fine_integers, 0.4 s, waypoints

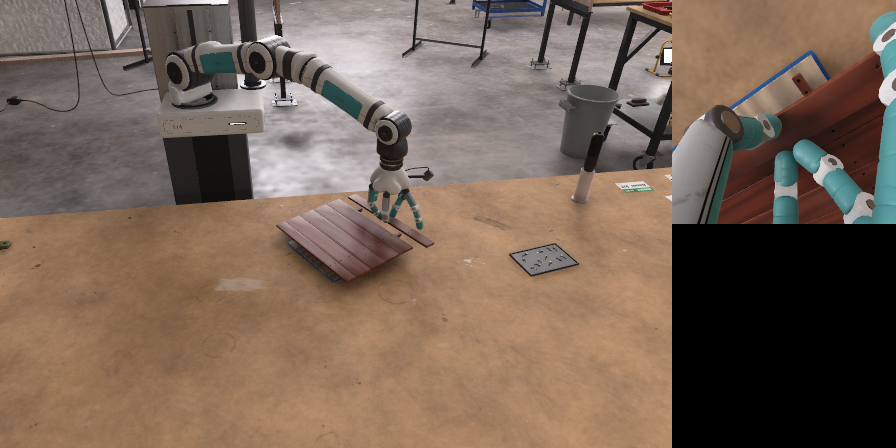R 573 531 83, 0 0 -100, 51 -86 -1, 17, tips 0 -17 147, 89 -29 145, 8 14 146, -8 14 146, -88 -29 145. Base. Camera 1743 229 864, -82 11 -56, 14 99 0
57327,53104,8331,-30236,-8332,55,1687,0,-1681,14680,8912,-2890,14499,766,1432,14646,-793,1419,14616,-8846,-2897,14534,0,0,0

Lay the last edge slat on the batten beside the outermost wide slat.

56317,52753,8077,-30348,-8360,3,222,0,-939,14352,8917,-2902,14492,584,700,14300,-614,874,14349,-8851,-2908,14527,8,27,0
